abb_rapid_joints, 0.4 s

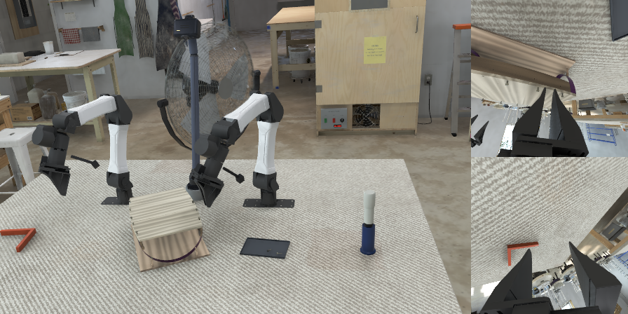R joints -21 -14 106 56 87 36, 351 -375 186, 51 -13 -85, 74 58 35, 69. L joints 28 -12 114 45 79 -21, 331 137 141, 38 -42 -83, 78 62 4, 14. Camera 1658 535 852, -91 -20 -37, -18 98 -8
T_ROB_R: MoveAbsJ [-21.4,-14.2,106.4,56.4,86.5,35.9], vmax, fine, tool0;
T_ROB_R: g_MoveTo 68.9;
T_ROB_L: MoveAbsJ [28.0,-11.8,114.4,44.7,79.0,-21.1], vmax, fine, tool0;
T_ROB_L: g_MoveTo 14.2;

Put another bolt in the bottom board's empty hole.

T_ROB_L: MoveAbsJ [16.1,2.3,103.3,54.7,85.5,-27.0], vmax, fine, tool0;
